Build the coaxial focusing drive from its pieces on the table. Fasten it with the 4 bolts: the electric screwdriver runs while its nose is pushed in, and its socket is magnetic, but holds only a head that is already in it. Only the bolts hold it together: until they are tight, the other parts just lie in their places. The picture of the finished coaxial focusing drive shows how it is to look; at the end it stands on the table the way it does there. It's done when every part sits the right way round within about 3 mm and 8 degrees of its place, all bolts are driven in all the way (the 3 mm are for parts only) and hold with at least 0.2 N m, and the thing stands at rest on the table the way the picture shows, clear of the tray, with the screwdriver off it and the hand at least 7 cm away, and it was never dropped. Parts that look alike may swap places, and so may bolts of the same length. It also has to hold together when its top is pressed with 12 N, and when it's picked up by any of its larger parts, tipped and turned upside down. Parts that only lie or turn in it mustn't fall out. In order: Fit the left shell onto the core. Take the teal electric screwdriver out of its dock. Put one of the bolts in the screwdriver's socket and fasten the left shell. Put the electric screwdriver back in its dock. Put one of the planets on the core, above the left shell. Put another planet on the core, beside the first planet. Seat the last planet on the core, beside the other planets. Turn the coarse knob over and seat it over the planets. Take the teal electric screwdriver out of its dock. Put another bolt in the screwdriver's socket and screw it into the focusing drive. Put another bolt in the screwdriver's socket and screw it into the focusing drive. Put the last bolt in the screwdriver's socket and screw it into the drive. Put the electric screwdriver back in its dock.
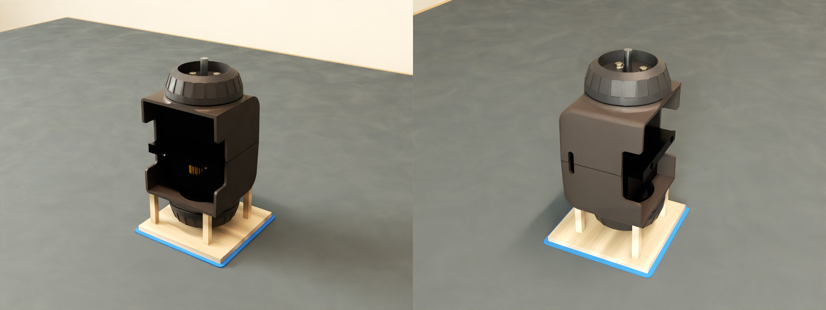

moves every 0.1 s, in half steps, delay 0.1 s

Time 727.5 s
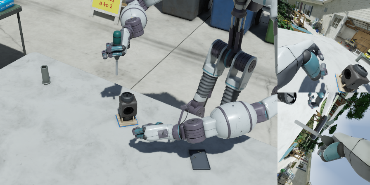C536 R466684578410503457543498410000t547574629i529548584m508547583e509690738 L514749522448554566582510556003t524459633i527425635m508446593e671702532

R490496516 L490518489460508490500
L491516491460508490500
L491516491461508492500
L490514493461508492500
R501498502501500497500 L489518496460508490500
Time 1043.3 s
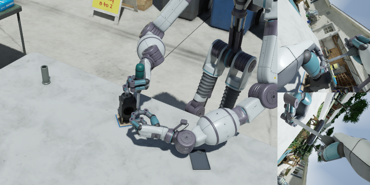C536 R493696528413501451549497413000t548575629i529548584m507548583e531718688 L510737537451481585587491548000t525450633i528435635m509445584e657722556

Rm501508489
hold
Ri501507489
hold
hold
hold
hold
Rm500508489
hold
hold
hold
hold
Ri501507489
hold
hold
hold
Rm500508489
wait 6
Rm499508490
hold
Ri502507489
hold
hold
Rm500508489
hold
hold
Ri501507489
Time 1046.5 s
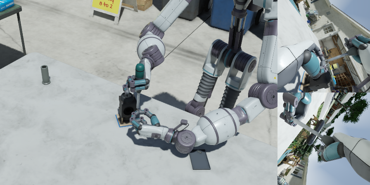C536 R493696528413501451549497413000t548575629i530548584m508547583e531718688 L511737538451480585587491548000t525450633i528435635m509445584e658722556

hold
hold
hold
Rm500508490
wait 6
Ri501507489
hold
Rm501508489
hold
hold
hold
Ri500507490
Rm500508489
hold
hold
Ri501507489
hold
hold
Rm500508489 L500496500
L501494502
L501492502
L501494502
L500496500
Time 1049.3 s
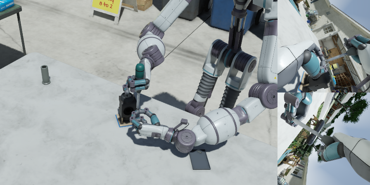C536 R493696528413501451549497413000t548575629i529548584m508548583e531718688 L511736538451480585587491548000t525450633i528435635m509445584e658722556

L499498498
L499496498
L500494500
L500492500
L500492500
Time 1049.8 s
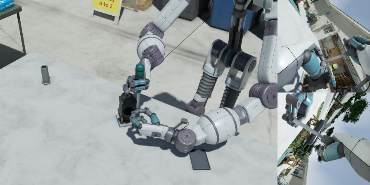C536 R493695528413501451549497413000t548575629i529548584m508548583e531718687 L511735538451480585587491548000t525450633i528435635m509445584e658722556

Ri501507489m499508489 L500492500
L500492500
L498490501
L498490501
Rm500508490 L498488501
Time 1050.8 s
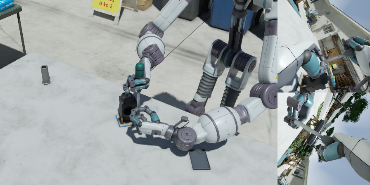C536 R493695527413502451549496413000t548575629i529548584m507548583e530717687 L510733538451479585587491548000t523450633i528434635m509445583e659722555

Lm500500501
hold
Ri501507489 L500498500
L500502500
L500504500m500500501
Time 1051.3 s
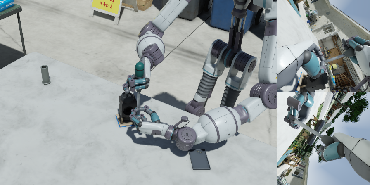C536 R493695527413502451549496413000t548575629i530548584m508548583e530717687 L511733538451479585587491548000t523450633i528434635m509445583e659722555

L500504500
L500502500
hold
hold
hold
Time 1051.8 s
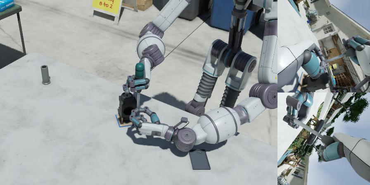C536 R493695528413502451549496413000t548575629i530548584m508548583e531718687 L511734538451479585587491548000t523450633i528434635m509445584e658722556

Rm500507489
hold
hold
hold
hold
hold
hold
hold
hold
Rm499508490
hold
hold
Ri501507489m500508490
hold
hold
hold
hold
hold
Lt503497499
hold
hold
Rm501508490
hold
hold
hold
hold
Rm500508490
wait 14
Rm499508490
hold
hold
hold
Rm500508490
hold
hold
hold
hold
Ri501507488m501508490
L500498500497500495500
L500498500496500486500
L502496499494500483500
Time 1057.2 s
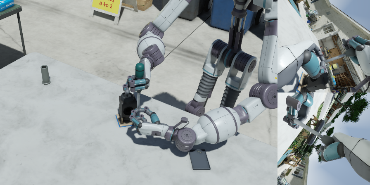C536 R493695528413502451549496413000t548575629i529548584m508547583e531718687 L510734538451480585587490548000t523450633i528434635m509445584e659722555

L504496498493500481500e530468455
L504498500493500479500
L504496498493500479500
L503496501495502485500
Rm500508490 L500494500
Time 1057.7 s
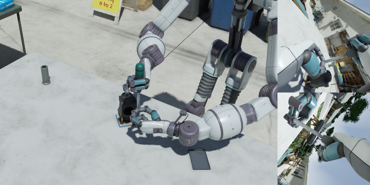C536 R493695528413502451549497413000t548575629i529548584m508547583e531718687 L511734538449493585584478549000t523450633i528434635m509445584e666715545

L498490501
L500490500
L499490498
Ri501507489 L500490496
L499490498
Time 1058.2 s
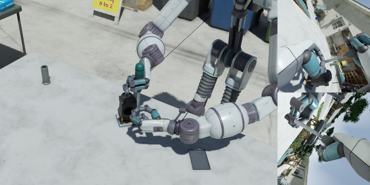C536 R493695528413502451549497413000t548575629i529548584m508548583e530717687 L511733538449495586584476549000t523449633i528434635m509445584e666713543

Lt504496499m500500499
Lt504496498i500505497m500500498
Lt504495498m500500497
L500498500i501506497m500500497
L502502499t505495498m500499497
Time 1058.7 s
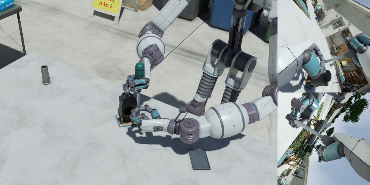C536 R493695528413502451549497413000t548575629i529548584m508548583e530717687 L511733538449495586584476549000t522449633i528433635m509445582e666712543

L502504499
L500506500t504496498i501504497
Rm500507489 L500504500t503498499i501503498m500501501
L500502500499500498500m500501503
Lm500501503
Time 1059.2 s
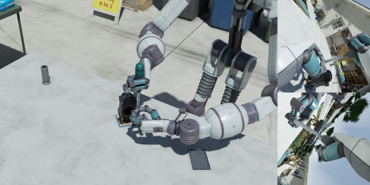C536 R493695528413502451549497413000t548575629i529548584m508547583e531717687 L511734538449495586584476549000t524449633i528434635m509444580e666713543

Lm500500503
hold
Rm500508490
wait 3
L500500500
L502502499
L502506499m500500499
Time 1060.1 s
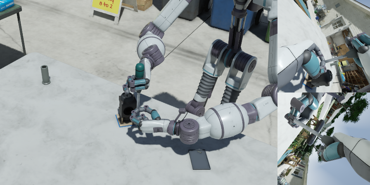C536 R493695528413501451549497413000t548575629i529548584m508547583e531718687 L511734537449496586584476549000t524449633i528434635m509445583e666713543

L500508500
L500510500t501498499
L500510500
L503510501i500502499
Lm500500501
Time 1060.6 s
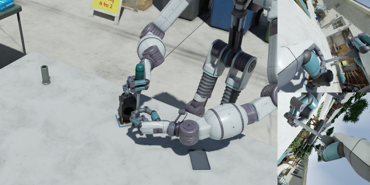C536 R493696528413500451549497413000t548575629i529548584m508547583e532718687 L511736537449496586584476549000t525450634i528434635m509445583e665713544

Lt500498499
Lm500500502
hold
hold
hold
L500500500
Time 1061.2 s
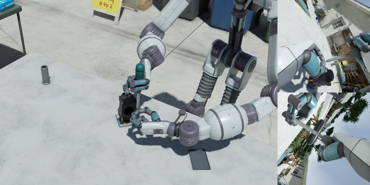C536 R493696528413500451549497413000t548575629i529548584m508547583e532718687 L511737537449496586584476549000t525450634i528434635m509445585e666713544

hold
hold
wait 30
Rm500508491
hold
hold
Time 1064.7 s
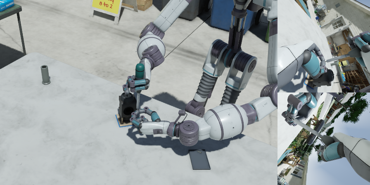C536 R493696528413500451549497413000t548575629i529548584m508547583e532718687 L511737537449496586584476549000t525450634i528434635m509445585e665714544

hold
hold
Rm499508490
hold
hold
Rm500508490
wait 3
Lt499499499
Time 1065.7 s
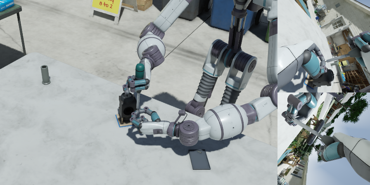C536 R493696528413500451549497413000t548575629i529548584m507548583e532718687 L511737537449496586584476549000t525450634i528434635m509445585e665714544

hold
hold
Rm500507489 L500502500
Lt500499500i500501500
Lt501500500i500499500
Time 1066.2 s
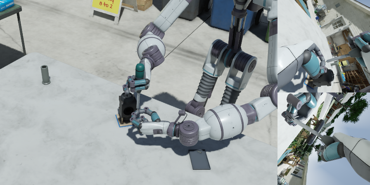C536 R493696528413501451549497413000t548575629i529548584m507547583e532718687 L511737537449496586584476549000t524450633i528434635m509445585e665714544

Lt500501500
Li500498500
Lt500502500
Lt500503500i499496500m500500502
Lt500507500i499493500m500501505
Lt500509500i499491500m500501506
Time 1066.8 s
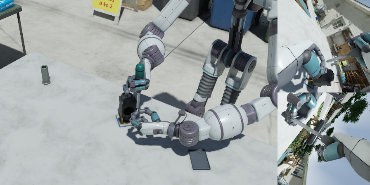C536 R493696528413501451549497413000t548575629i529548584m507547583e531718688 L511737537449496586584476549000t524452634i528432635m509445585e665714544

Rm501508490 Lt500508500i499492500
Lm500500503
hold
hold
Rm500508490 Lm500500501
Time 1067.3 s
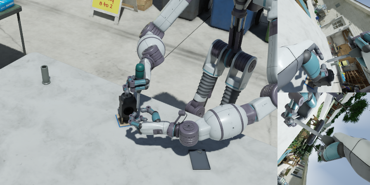C536 R493696528413501451549497413000t548575629i529548584m508547583e531718688 L511737537449496586584476549008t524462634i526421635m509446593e665714544

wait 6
Rm500508490
hold
hold
hold
hold
Rm499508489
hold
hold
hold
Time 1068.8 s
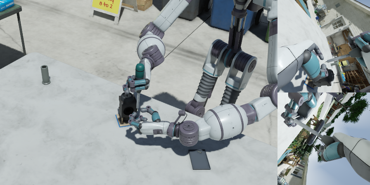C536 R493696528413501451549497413000t548575629i529548584m507548583e531718688 L511737537449496586584476549009t524462634i526421635m509446593e665714544

hold
hold
Rm500508490
hold
hold
hold
hold
Rm501508489
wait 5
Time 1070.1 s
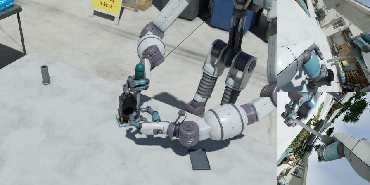C536 R493696528413501451549497413000t548575629i529548584m508547583e531718688 L511737537449496586584476549009t524462634i526421635m509446593e665714544

hold
Rm500508490
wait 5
Rm499507489
hold
hold
hold
Rm500508490
hold
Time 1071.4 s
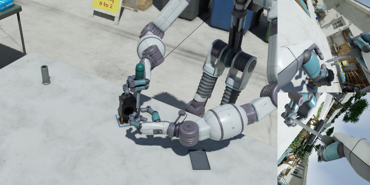C536 R493696528413501451549497413000t548575629i529548584m507547583e531718688 L511737537449496586584476549009t524462634i526421635m509446593e665714544

hold
Ri502507490
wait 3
Rm500508490
Ri501507489
hold
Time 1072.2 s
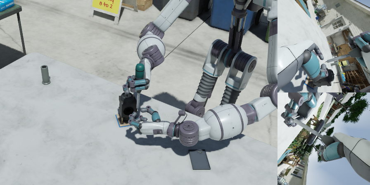C536 R493696528413501451549497413000t548575629i530548584m508547583e531718688 L511737537449496586584476549009t524462634i526421635m509446593e665714544

hold
R500492500 L504500494
R502472504 L515508475
R499456516 L524514462497500499500
R490460544501502497500 L527516463489500496500
R479480574501506497500 L518510478480502494500
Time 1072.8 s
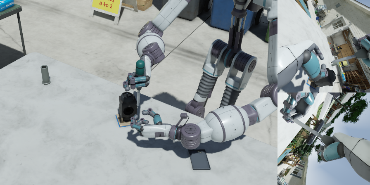C536 R493691529413500451549497413000t548575629i530548584m508548583e529716688 L513739533449496586584476549009t524462634i526421635m509446593e666713544

R472496592499508498500 L508502498470504492500e516468464
R471504595497506499500i501507489 L497494517464506490500
R473504594498506501500 L493490523462508489500
R476504591500508500500 L492492526462508489500
R479512578500508500500 L490492527462506489500
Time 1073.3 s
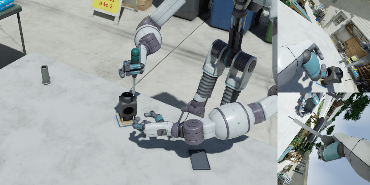C536 R487689550411500455545496411000t548575629i530548584m508548583e527716707 L515740533453522585584482551009t524462634i526421635m509446593e670706536

R483520559 L491492528459506488500
R490530531 L491490528459506488500
R496532511 L490492527462506489500
R500532500501502497500m500507489 L491500524462506489500
R499522498 L490512522464506488500e480452467
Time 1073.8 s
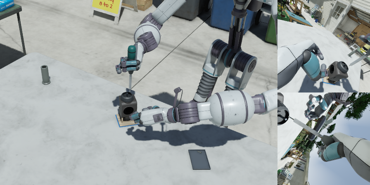C536 R484695563410499457543496410000t548575629i530548584m508548583e532718719 L513740540460553575586492551009t524462634i526421635m509446593e670692524

L491544524466506489500
R500502500i500507489 L491580528469506490500
L492600530472504491500
L492594526472504493500
Ri501507489 L493576519478504495500
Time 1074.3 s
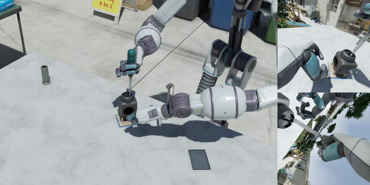C536 R483698562409499458542496409000t548575629i529548584m508547583e534720719 L511755545469576558588499548009t524462634i526421635m509446593e663690523

L497554508485502496500
L499528503492500497500e490508507
Rm501508490
hold
hold
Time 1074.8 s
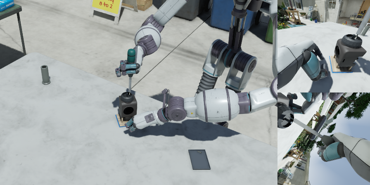C536 R483698562409499458542496409000t548575629i529548584m508547583e534720719 L511767547473583549588501547009t524462634i526421635m509446593e660694526

hold
hold
Ri501507489m500508490
hold
hold
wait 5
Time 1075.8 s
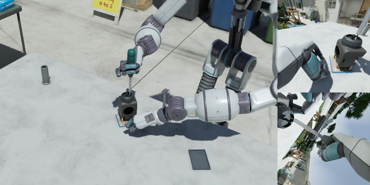C536 R483698562409499458542496409000t548575629i529548584m508548583e534720719 L511767547473583549588501547009t524462634i526421635m509446593e660694526

hold
Rm500507489
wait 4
Rm499508490
hold
hold
hold
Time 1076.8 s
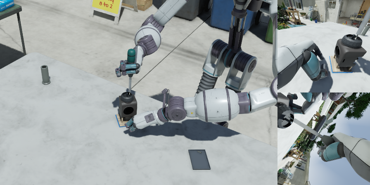C536 R483698562409499458542496409000t548575629i529548584m507548583e534720719 L511767547473583549588501547009t524462634i526421635m509446593e660694526

hold
Rm500508490
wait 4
Ri502507489m501507489
hold
hold
Ri501507489
hold
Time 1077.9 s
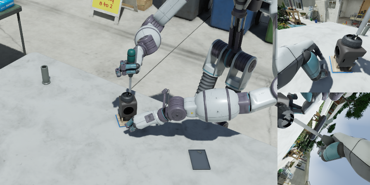C536 R483698562409499458542496409000t548575629i530548584m508547583e534720719 L511767547473583549588501547009t524462634i526421635m509446593e660694526

Rm500508490
hold
hold
hold
hold
Rm499508490
hold
hold
Ri501507489
hold
hold
hold
hold
Rm500508490
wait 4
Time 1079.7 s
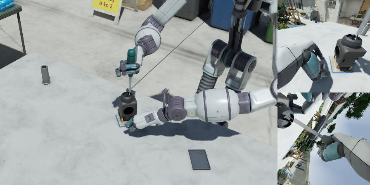C536 R483698562409499458542496409000t548575629i530548584m507547583e534720719 L511767547473583549588501547009t524462634i526421635m509446593e660694526

hold
hold
Ri500507489
Rm501507489
hold
Ri501507489
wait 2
Rm500508490
hold
